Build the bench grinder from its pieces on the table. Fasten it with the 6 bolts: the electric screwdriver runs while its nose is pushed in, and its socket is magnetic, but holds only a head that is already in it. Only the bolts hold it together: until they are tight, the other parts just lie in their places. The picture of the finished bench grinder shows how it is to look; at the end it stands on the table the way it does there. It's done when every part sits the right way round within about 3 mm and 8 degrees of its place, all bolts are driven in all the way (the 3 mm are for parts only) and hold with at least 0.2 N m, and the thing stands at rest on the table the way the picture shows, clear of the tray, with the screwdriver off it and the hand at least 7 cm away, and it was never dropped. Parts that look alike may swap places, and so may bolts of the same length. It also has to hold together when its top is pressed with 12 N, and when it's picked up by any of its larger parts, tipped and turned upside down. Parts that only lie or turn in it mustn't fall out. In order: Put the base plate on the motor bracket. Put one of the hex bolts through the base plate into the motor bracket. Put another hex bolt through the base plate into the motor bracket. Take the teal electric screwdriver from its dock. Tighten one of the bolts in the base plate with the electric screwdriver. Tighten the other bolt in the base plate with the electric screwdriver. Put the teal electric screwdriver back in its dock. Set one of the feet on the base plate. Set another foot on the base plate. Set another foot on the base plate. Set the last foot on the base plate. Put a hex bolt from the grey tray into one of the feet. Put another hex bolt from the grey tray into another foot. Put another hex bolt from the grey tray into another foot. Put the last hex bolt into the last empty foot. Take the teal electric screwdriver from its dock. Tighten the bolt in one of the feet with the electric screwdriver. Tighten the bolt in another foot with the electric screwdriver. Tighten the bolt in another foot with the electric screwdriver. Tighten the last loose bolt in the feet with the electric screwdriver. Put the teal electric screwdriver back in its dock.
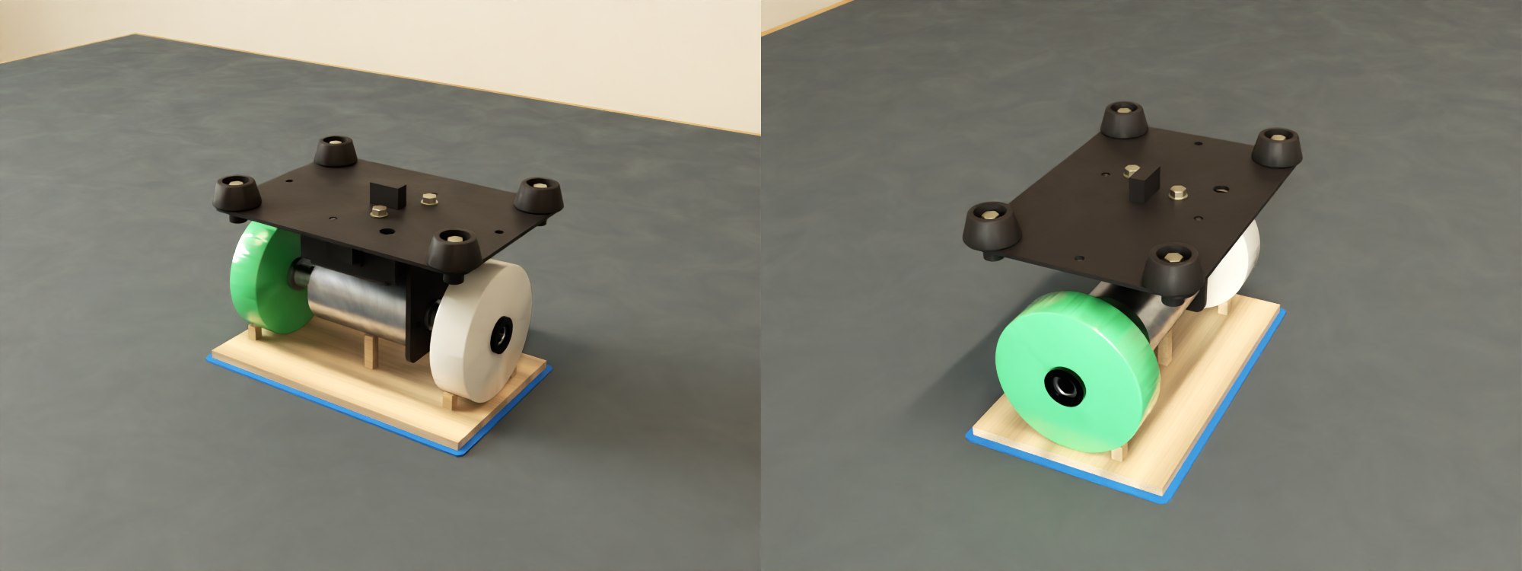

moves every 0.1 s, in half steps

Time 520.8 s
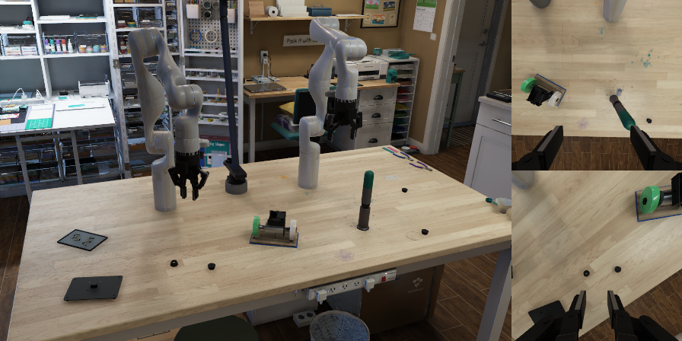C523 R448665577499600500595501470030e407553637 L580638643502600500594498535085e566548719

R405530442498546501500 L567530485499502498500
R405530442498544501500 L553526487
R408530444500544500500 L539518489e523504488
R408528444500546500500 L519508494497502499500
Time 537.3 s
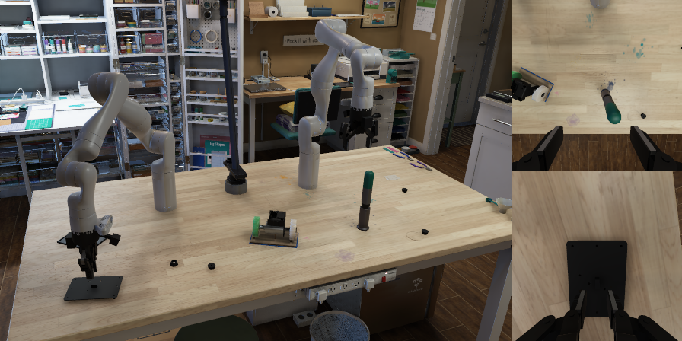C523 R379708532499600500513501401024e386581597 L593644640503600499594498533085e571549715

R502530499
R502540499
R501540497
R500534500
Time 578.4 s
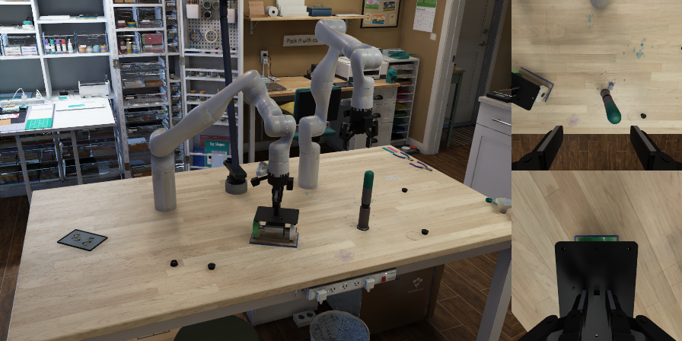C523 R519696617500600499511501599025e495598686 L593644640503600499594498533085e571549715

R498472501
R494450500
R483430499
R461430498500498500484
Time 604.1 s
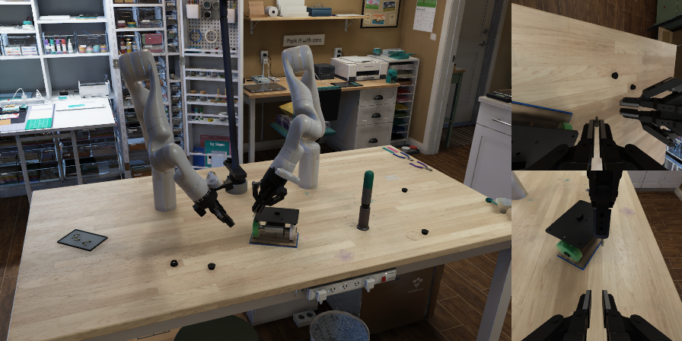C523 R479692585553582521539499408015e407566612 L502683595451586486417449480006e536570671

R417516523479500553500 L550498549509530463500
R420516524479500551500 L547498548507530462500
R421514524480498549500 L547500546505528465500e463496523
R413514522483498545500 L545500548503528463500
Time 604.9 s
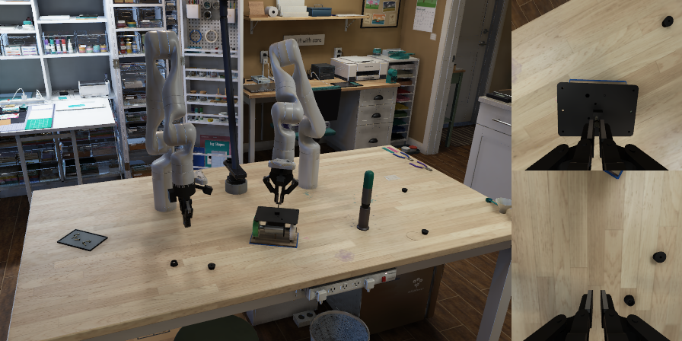C523 R441699593501600501540500408012e420554637 L522685615495600501401495515006e525566683

R386508512499498504514 L521526520
R386510512501498502500 L510518511501502497500
R386510512500498500497
R386512512500498500500 L501500502
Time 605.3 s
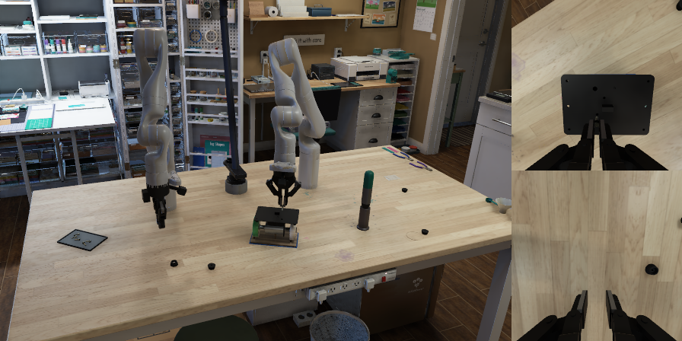C523 R417701596500600500541500409025e410553638 L524688618498600501401498517006e525566684

R386510512e457500497
R387508509501498502500
R387506508
R384506506501498502500
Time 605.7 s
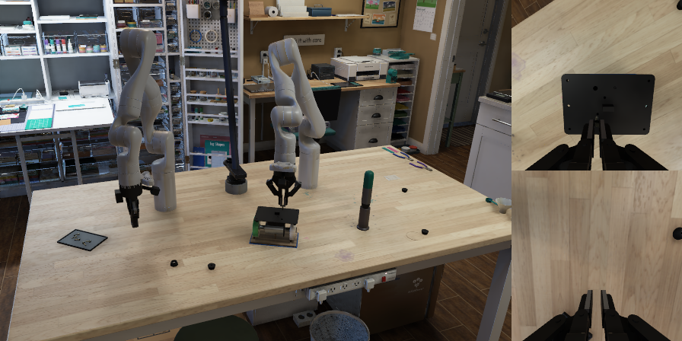C523 R393702598500600501543501410012e399553637 L525688618498600501401498517006e525566684

R385506508
R385506510500498500500
R388508511500498500500
R388508511
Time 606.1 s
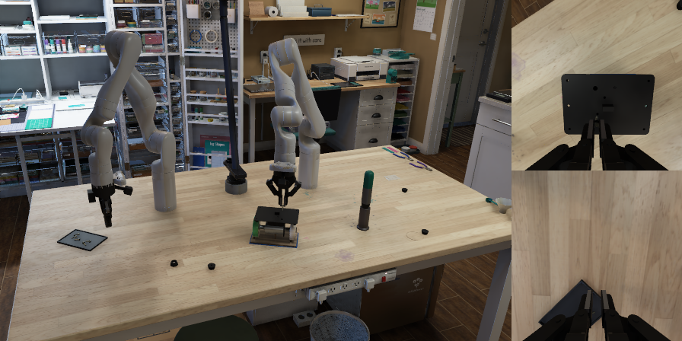C523 R369704600500600501544500410012e387555636 L525688618498600501401498517006e525566684

R390510511501498502500
R387510508
R389514507501498502500
R399522506e420528505
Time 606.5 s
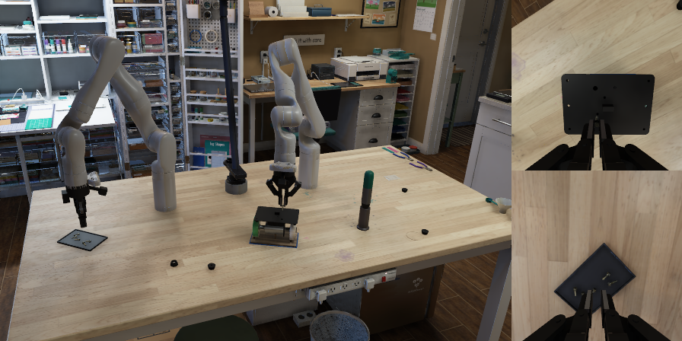C523 R346706602499600501546501411012e373560635 L525688618498600501401498517006e525566684

R418532506500498500500e415532511
R449538504e433530507
R480536502498498501500
R498524501
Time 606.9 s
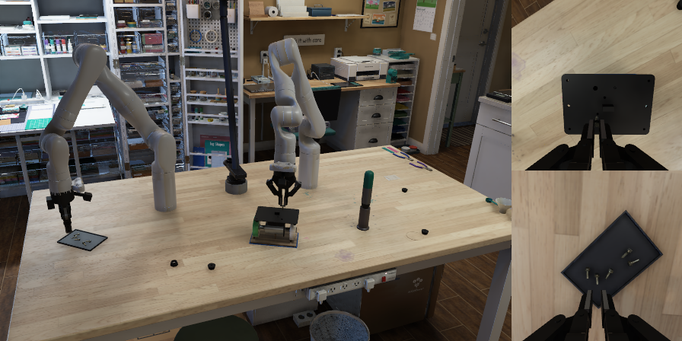C523 R334713603500600501547501412012e358566636 L525688618498600501401498517006e525566684

hold
hold
hold
L500500500
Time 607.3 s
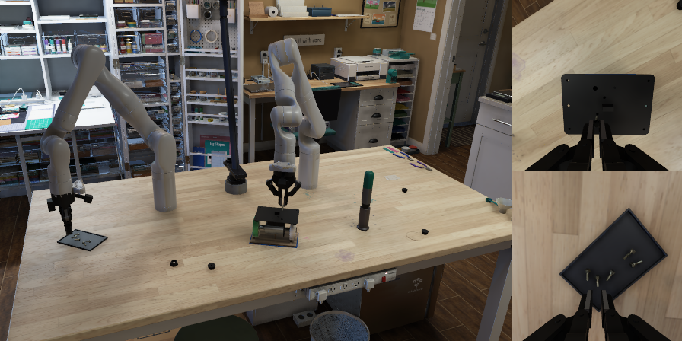C523 R334714603499600500547500412012e358566636 L525688618498600501401498517006e525566684

hold
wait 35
L498506501
L499514503
L499518503
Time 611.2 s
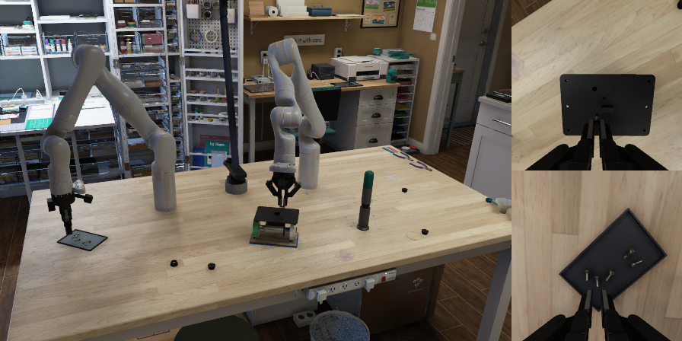C523 R334714603499600500547501412012e358566636 L524690618498600501401498517006e524566683

L499512503
L500506500
L500506500
L500506500
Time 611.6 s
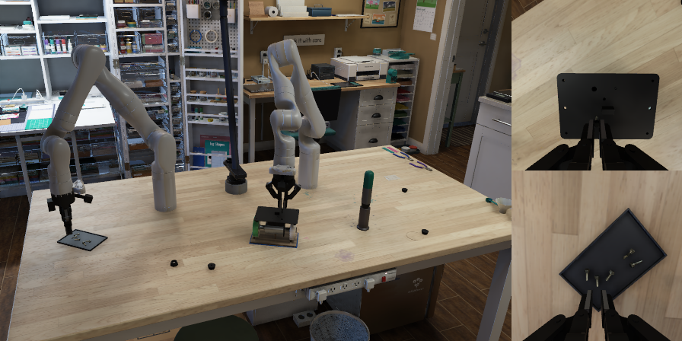C523 R334714603499600500547501412012e358566636 L524692618498600501401498517006e524567682

L500506500
hold
hold
hold
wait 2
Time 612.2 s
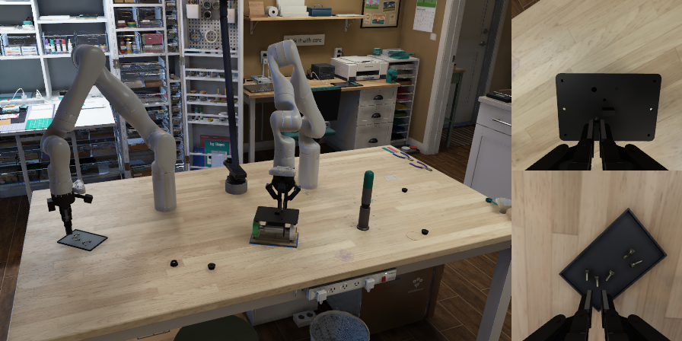C523 R334714603499600500547501412012e358566636 L524692618498600501401498517006e524567682

Le528492495
hold
hold
hold
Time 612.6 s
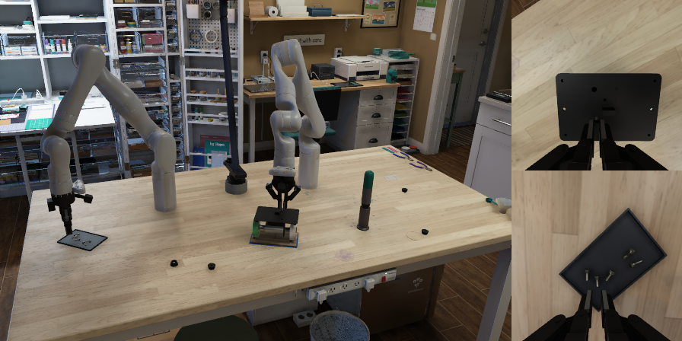C523 R334714603499600500547501412012e358566636 L524692618498600501401498517006e527566681

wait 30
R500504500
R499518498 L500502500
R499530498 L500506500
R499530498 L500508500
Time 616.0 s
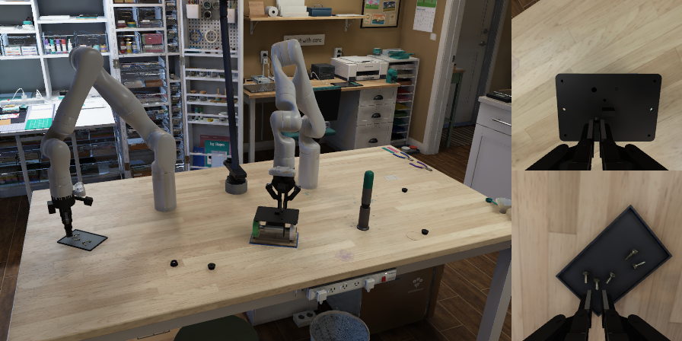C523 R334718603500600500547501412012e356568634 L524693618498600502401498517006e527566681

R499522498 L500506500
hold
L500502500500500500514
L500500500500500500507
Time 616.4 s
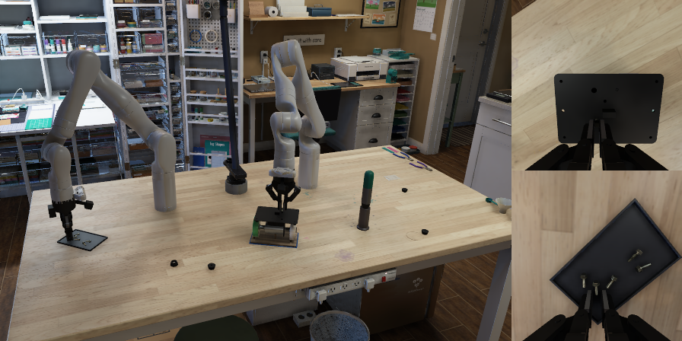C523 R334720603499600500547500412012e355570632 L524694618498600501401498517006e527567681

hold
hold
L500500500
hold
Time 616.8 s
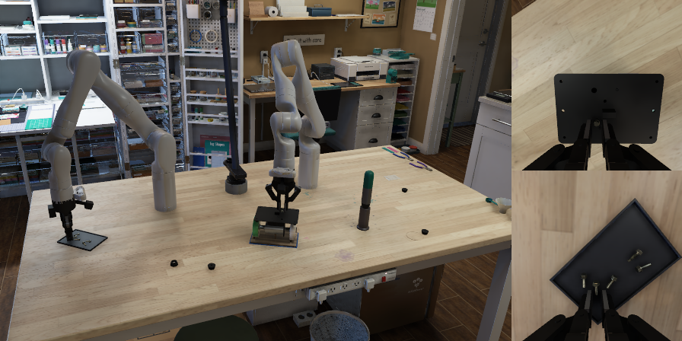C523 R334720603499600500547500412012e355570632 L524694618498600501401498517013e527567681

hold
hold
hold
hold
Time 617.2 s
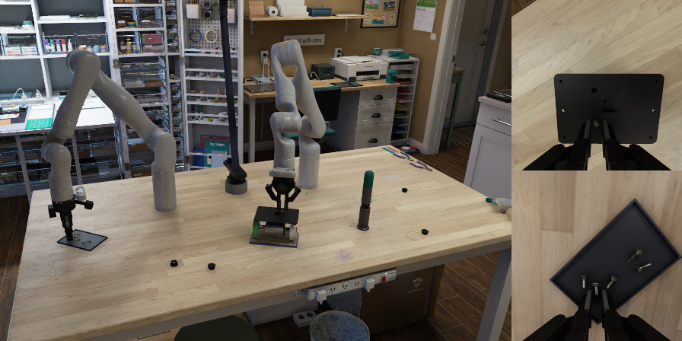C523 R334720603499600500547500412012e355570632 L524694618498600501401498517013e527567681

L500496500
L500486500
L500476500
L500476500
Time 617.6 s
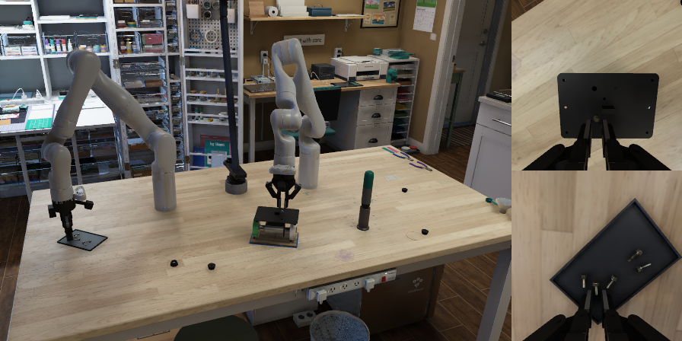C523 R334720603499600500547500412012e355570632 L524690618498600501401498517013e528566682

L500482500
L500490500
hold
hold
hold
